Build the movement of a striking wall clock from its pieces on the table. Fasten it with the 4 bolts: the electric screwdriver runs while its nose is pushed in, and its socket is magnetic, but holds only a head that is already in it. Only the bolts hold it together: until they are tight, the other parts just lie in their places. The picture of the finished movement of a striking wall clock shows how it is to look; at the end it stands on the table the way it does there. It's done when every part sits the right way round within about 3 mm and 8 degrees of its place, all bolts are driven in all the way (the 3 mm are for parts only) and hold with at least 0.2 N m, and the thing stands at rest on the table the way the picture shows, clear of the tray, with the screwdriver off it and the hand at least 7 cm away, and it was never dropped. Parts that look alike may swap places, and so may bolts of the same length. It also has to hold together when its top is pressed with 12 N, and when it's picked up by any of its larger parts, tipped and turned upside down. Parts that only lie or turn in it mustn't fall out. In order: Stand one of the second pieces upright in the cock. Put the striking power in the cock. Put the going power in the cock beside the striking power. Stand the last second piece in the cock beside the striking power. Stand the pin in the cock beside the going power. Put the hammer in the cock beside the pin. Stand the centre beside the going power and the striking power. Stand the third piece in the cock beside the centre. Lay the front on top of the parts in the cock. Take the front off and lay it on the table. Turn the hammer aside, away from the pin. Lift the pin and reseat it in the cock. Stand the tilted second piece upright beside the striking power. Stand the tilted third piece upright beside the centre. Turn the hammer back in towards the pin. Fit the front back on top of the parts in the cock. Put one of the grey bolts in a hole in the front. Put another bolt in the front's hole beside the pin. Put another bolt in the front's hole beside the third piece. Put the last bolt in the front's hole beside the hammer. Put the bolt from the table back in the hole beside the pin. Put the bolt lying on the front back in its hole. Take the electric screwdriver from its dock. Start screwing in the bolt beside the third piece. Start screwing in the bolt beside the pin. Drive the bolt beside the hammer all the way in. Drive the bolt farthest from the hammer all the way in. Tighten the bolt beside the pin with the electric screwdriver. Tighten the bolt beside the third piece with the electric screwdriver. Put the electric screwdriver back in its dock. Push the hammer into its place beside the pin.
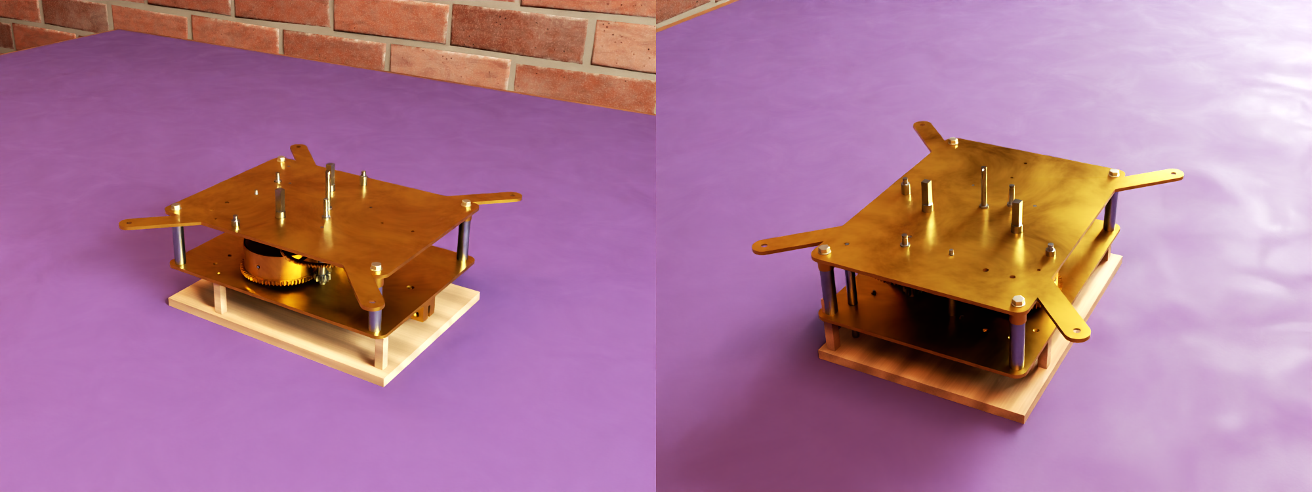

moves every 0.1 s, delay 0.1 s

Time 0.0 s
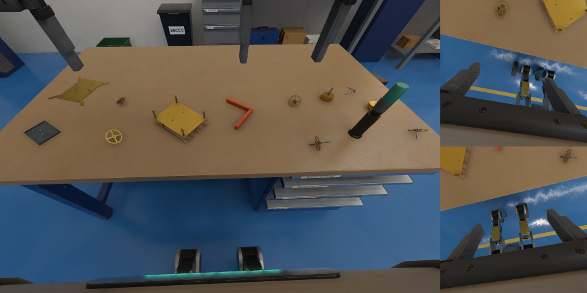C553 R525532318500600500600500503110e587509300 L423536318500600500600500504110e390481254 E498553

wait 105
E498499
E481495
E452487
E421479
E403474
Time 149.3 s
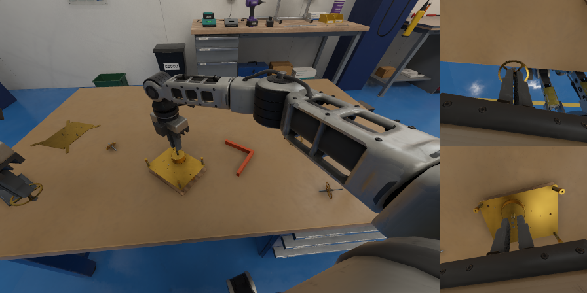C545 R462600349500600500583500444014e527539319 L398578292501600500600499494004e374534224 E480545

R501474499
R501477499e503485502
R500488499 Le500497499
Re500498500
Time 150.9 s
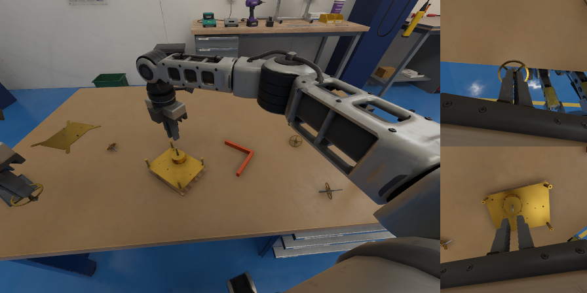C545 R462588348500600500583500444014e529531320 L398578292501600500600499494004e374535224 E480545

Le500496499
Re501503500
Le500496499
Re501503500
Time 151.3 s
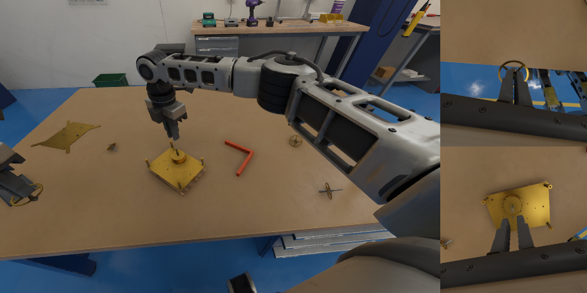C545 R462588348500600500583500444014e529531320 L398578292501600500600499494004e374535224 E480545

Le500496499
Re501504500
Le500496499
Re501503500
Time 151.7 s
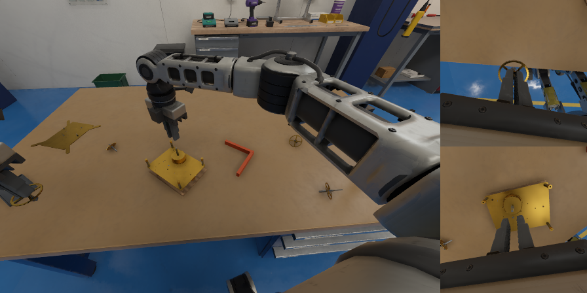C545 R462588348500600500583500444014e529532320 L398578292501600500600499494004e374535224 E480545

Le500496499
Re501503500
Le500496499
hold
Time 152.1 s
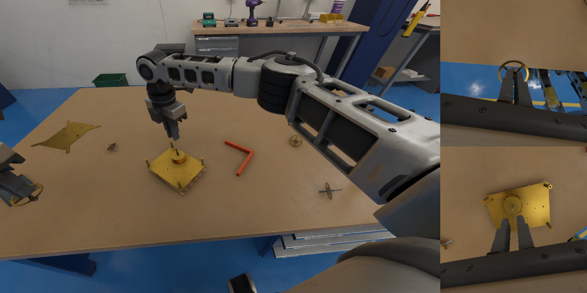C545 R462588348500600500583500444014e529531320 L398578292501600500600499494004e374535224 E480545

hold
hold
hold
hold
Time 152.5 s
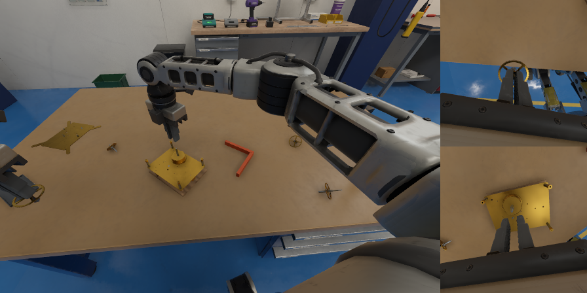C545 R462590348500600500583500444014e529532320 L398579292501600500600499494004e374535224 E480545

hold
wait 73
R498500499 L499500499 B500500505
R493500498500499500500 L496500494500498500500 B499500517
R484500495500496500500 L491500487500496500500 B497500532
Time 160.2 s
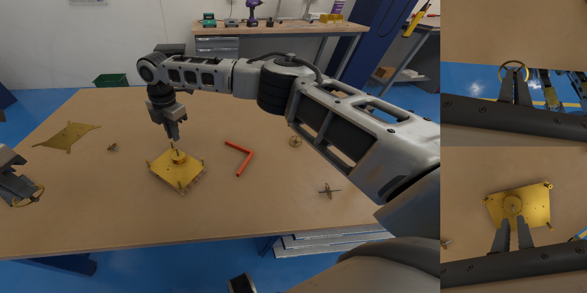C545 R462590348500600500583500444014e528532319 L398579292501600500600499494004e374535224 E480545

R477499491500495500500 L487500480500495500500 B496500546
R474499489501494500500 L486500477500495500500 B496500556
R476500490501495500500 L488500479500495500500 B496500564
R481500492500496500500 L491500483500496500500 B495499570
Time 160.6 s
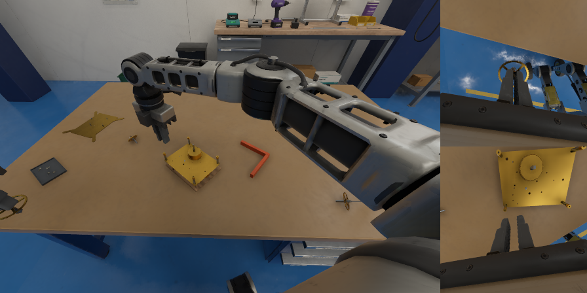C545 R453590345500600500586500450014e519532316 L393579284501600500600499501004e373534215 E480545

R486500494500497500500 L493499488500497500500 B494499571
R493500497 L496499493500498500500 B495500569
R499500500 L500500499 B496500563
R506500504 L503501506500501500500 B496500554
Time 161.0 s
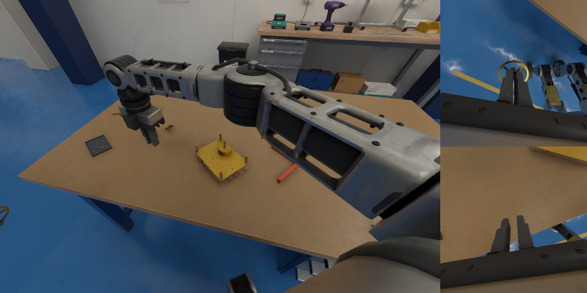C545 R447590342501600500589499454014e512533312 L390579279501600500600499506004e373533209 E480545

R513500506500502501500 L507500512500503500500 B497500542
R519500508500505501500 L510499517500504500500 B498500529
R524501510500506500500 L512500521499505500500 B499500514
R526500510500506500500e526497512 L514500522500506500500 B497500506
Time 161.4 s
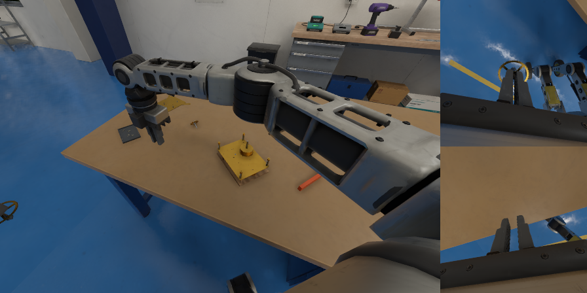C545 R452590344500600500587500450014e518533315 L392579283501600501600499503004e373534214 E480545

R521500508500504500500 L512500517500505500500 B492500508
R508499502 B485500515
R495500497500499500500 L497500495501499500500 B478499523
R488499494500498500500 L493499489501497500500 B471499531
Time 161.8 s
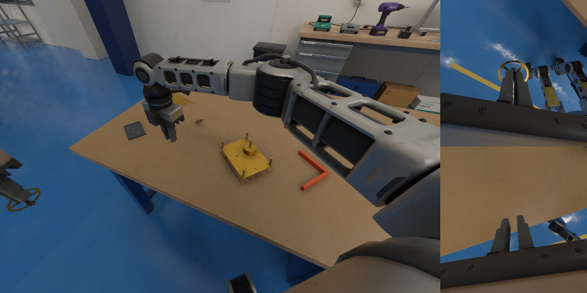C545 R460590347500600500584500445014e526533318 L397579290501600499600499496004e374535222 E480545

R486499494500497500500 L492499487500497500500 B465499539
R485499494500496500500 L491499487500497500500 B459499545
R485500494500497500500 L491500487500497500500 B453498550
R487500494500497500500 L493500488500497500500 B448497556
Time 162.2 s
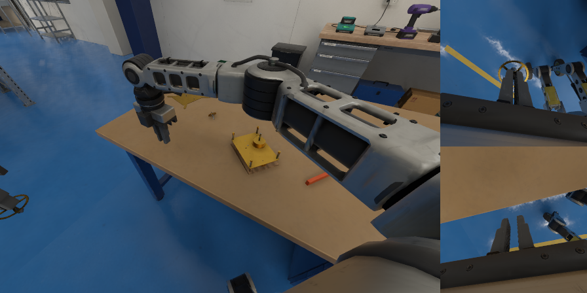C545 R454590345500600500586500449014e521533316 L393579285501600500600499501004e373535216 E480545

R489499494 L495499489500497500500 B444496561
R489499495501498500500 L495499490 B440496566
R489500495501498500500 L494500490500498500500 B436496569
R490499495500498500500 L495500491500498500500 B433496573
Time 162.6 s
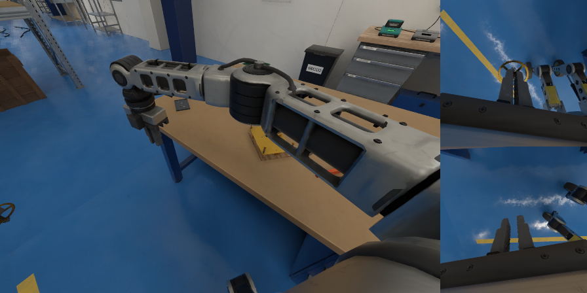C545 R449590343500600500588500452014e515533313 L390579280501600500600499505004e373534210 E480545

R492499496500498501500 L496499493500498500500 B431495575
R494500497 L497499495 B430495577
R497500498500499500500 L499500496500499501500 B429495577
R498500499500499500500 L499500497 B428495577
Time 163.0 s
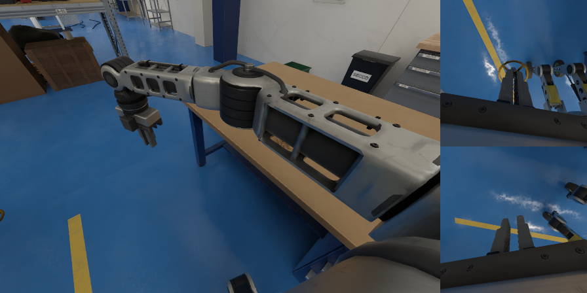C545 R445590341500600500589500454014e511533311 L388579277501600500600499507004e373533207 E480545

B429495577
B431495576
R501500501 L501500502 B433495574
R503500502 L502500504 B435496571
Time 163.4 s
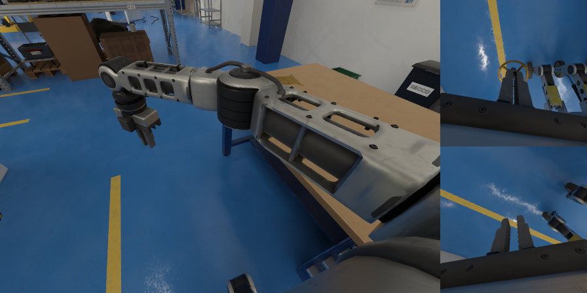C545 R445590341500600500589500455014e510533310 L388579276501600501600499508004e373533206 E480545

R506500503500501500500 L504499505499501500500 B438496567
R508500504500502500500 L504499506499502500500 B442497562
R509501505500502500500 L505500508500502500500 B446497558
R509501505500502500500 L505500509500502500500 B452498553
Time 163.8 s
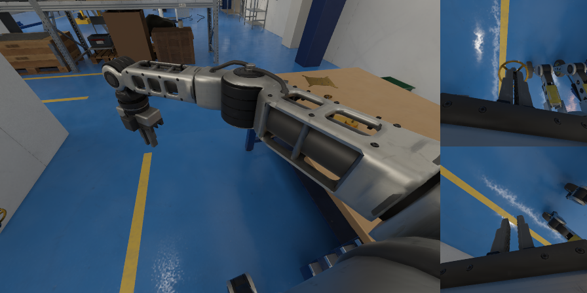C545 R447590342500600500589500454014e512533312 L389579278501600500600499506004e373533209 E480545

R510500505500502500500 L505500509500502500500 B457498547
R512500506500503500500 L506500511500502500500 B463499540
R514500506500503500500e516497508 L508500512500503500500 B469499533
R514501506499503500500 L508500513500503500500e501500514 B476499526
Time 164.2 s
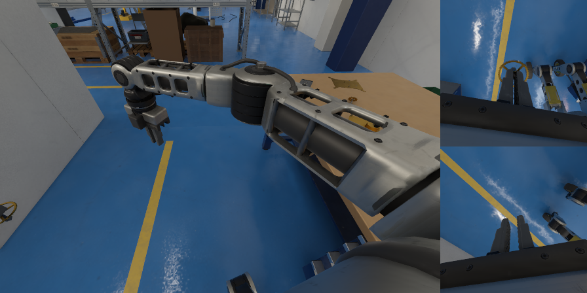C545 R451590344501600501587500451014e517534315 L392579282501600500600499503004e373534213 E480545

R514501506499503501500 L508501513500503500500 B483499519
R515500506500503501500 L508501513500503500500 B490500512
R515501506500503500500 L508501513500503500500
R515500506500503500500 L508500514500504500500 B499500496
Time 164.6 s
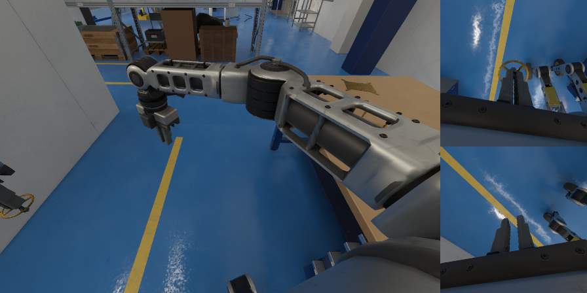C545 R457592346500600501585501447014e524533318 L395581288501600500600499498004e373536219 E480545

R516500506500504500500 L509500514500504500500 B500500487
R518500506499504500500 L510499513500504500500 B500500479
R517500505499504500500 L510500513500503500500 B500500472
R516501504500504500500 L510501513500503500500 B499500464
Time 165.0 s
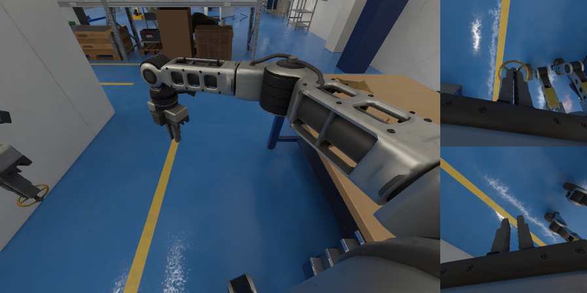C545 R464591349500600500582500442014e531533320 L399580293501600500600499493004e375537226 E480545

R516500504500503499500 L510500513500504500500 B499500457
R516500504500503499500 L510499512500504500500 B500500450
R515500504500503500500 L509500511500503501500 B500500444
R514501504500503500500 L508500510500503501500 B500500438
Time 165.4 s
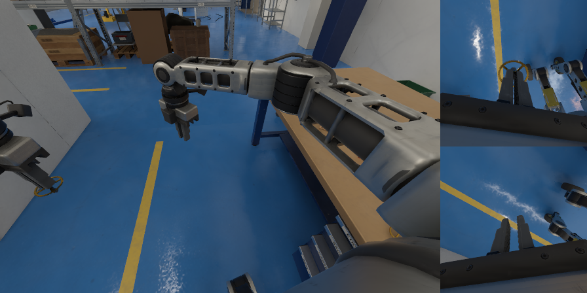C545 R471591351500600500579500438014e537533322 L403580299502600500599498487004e377538233 E480545

R513500502500503500500 L508499509500503500500 B500500433
R512500502500503500500 L508500509e503497510 B500500429
R511500502 L507500508501502500500 B500500425
R509499501500502500500 L506499506501502500500 B500500422
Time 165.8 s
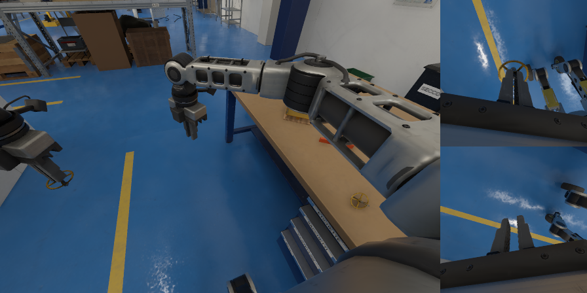C545 R477591352500600501576500434014e543534323 L407580303501600500599499484004e378537238 E480545

R507499501 L505499505500502500500 B500500420
R505500501500501500500 L504500504 B500500418
R504500501 L503500503 B500500418
R503500500 B500500418
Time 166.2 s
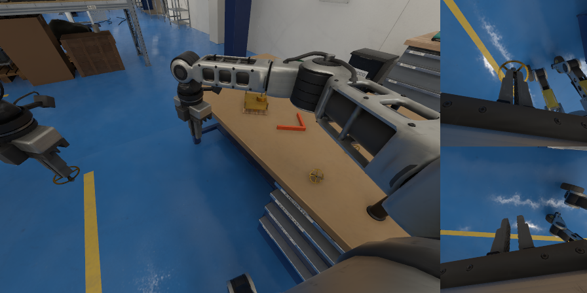C545 R481591352500600501574500433014e547533323 L409580306501600500598499481004e379537241 E480545

L500500500 B500500419
R499500500 L499500499 B500500421
R497500500 L498500498 B500500424
R495500499500499500500 L497500496 B500500428
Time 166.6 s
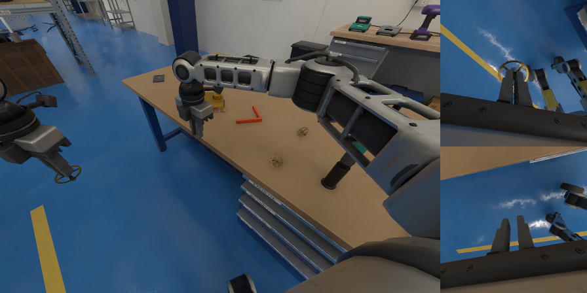C545 R481591353500600501574500433014e547533323 L409580306501600500598499481004e379537241 E480545

R493500498 L496500495500499500500 B500500432
R492500498500498500500 L495500494500498500500 B500500437
R491500499 L494500494500498500500 B500500442
R489500498500498500500 L493500493500498500500 B500500448
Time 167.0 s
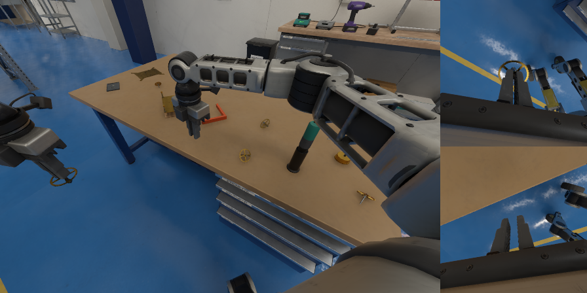C545 R478591352500600501575500434014e545534323 L407580304501600500598499482004e378537239 E480545

R488500497500497500500 L493500491500497500500 B500500455
R487500497500497500500 L492500490500497500500 B500500462
R486500497500497500500 L491500489500497500500 B500500470
R485500496500497500500 L490500488500497499500 B500500477
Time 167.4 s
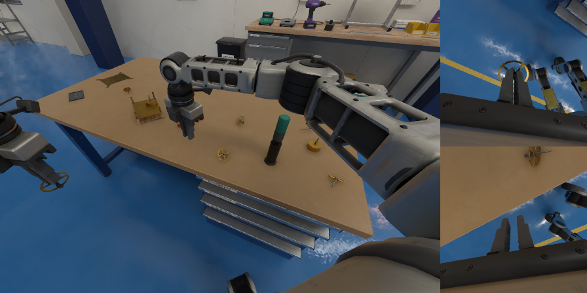C545 R473591351500600500578500437014e540534322 L404580300501600500599499486004e377537235 E480545

R484500496500497499500e484496497 L490500488500497499500 B500500485
R483500495500496499500 L490500488500496500500e496498485
R484499496500496500500e485499496 L490499487500496500500
R487499496 L493499489500497500500e497495487
